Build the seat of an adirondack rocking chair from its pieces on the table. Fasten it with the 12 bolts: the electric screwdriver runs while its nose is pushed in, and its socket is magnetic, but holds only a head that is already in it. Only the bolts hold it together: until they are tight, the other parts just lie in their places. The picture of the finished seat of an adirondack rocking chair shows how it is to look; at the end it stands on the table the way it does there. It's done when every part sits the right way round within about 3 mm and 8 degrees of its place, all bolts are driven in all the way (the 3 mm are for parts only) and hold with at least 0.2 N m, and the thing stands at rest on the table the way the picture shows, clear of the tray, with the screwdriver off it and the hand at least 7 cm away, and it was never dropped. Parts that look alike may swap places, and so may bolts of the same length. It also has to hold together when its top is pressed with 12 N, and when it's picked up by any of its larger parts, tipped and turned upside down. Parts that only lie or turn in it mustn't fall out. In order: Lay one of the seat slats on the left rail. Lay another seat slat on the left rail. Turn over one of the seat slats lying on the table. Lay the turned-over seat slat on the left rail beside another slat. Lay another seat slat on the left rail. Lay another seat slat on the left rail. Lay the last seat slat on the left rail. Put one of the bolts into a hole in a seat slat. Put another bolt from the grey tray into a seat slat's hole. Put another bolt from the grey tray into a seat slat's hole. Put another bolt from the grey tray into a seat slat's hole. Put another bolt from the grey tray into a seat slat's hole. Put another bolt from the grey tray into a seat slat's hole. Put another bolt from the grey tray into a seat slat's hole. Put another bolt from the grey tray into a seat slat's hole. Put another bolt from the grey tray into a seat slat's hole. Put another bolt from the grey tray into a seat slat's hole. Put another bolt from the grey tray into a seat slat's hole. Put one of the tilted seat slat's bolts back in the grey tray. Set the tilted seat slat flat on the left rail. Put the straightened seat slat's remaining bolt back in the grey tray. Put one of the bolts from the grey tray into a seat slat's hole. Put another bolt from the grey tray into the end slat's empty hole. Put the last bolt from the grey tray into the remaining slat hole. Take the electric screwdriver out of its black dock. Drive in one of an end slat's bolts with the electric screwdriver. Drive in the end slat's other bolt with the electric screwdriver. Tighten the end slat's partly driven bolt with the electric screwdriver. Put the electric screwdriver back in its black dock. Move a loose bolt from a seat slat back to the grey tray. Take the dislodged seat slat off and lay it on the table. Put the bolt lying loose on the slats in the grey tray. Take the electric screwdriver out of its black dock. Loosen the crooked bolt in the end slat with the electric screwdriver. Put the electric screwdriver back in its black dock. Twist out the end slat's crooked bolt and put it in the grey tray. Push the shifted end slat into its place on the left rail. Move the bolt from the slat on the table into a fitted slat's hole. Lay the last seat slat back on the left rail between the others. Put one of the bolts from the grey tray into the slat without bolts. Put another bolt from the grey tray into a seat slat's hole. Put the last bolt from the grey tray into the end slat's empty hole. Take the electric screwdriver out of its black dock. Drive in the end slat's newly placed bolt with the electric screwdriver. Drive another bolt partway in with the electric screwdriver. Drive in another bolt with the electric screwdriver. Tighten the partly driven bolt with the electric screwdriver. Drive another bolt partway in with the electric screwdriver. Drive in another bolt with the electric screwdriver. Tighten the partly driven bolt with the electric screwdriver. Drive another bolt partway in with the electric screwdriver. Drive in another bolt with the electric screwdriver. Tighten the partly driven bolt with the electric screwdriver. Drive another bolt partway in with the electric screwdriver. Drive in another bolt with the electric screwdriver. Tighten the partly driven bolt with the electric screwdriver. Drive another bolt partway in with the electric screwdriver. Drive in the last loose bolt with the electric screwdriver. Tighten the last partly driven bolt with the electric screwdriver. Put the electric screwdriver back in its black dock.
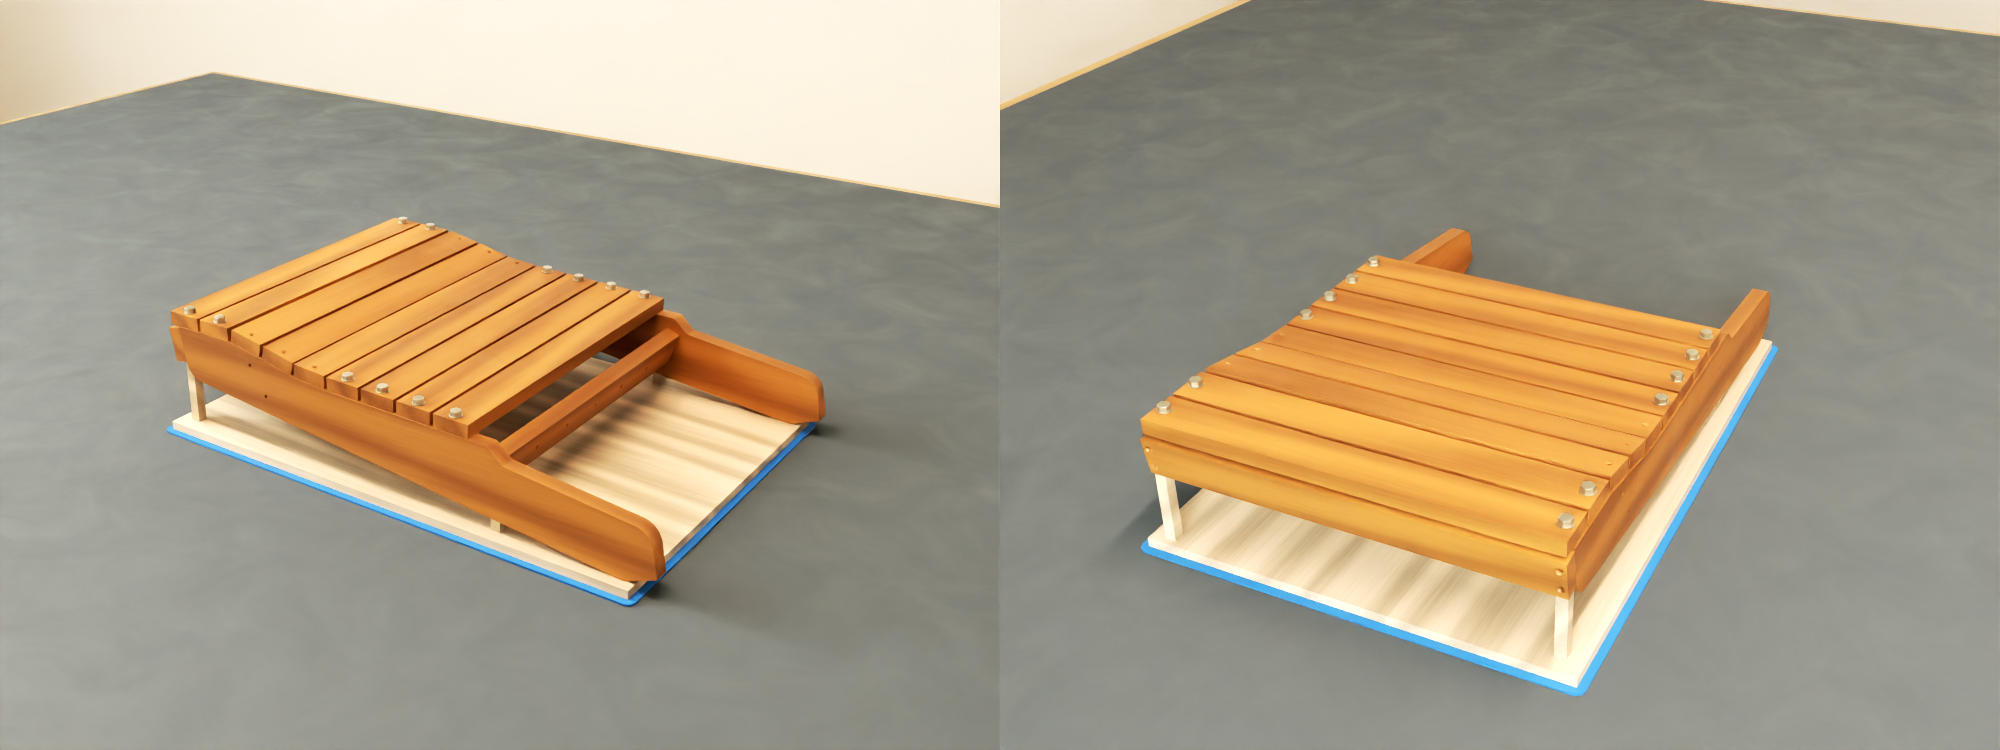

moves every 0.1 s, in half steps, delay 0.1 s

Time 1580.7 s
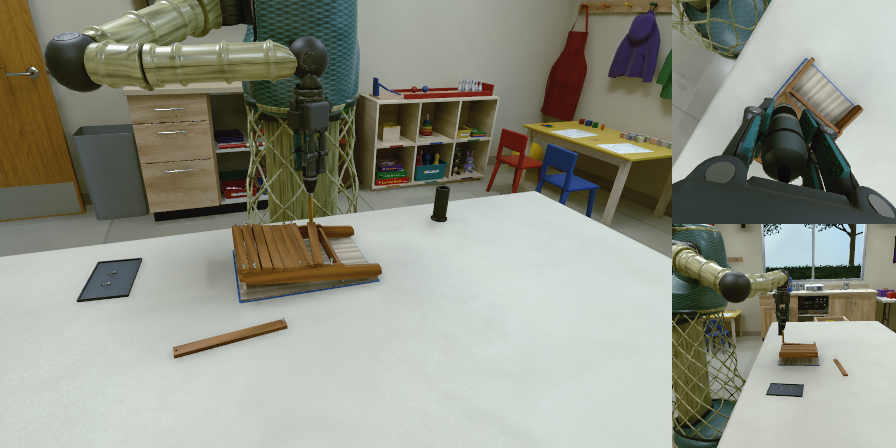C526 R485575486500600501564500424035e365521485

R504498500
R504498502
R502500504
R500500504
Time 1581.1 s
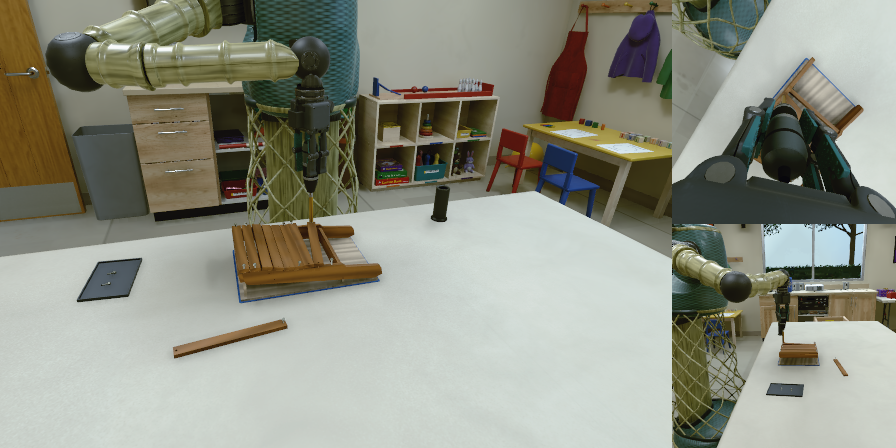C526 R486575486500600500564501424035e366521484

R498498502
R498496502
R498496500
R498498498
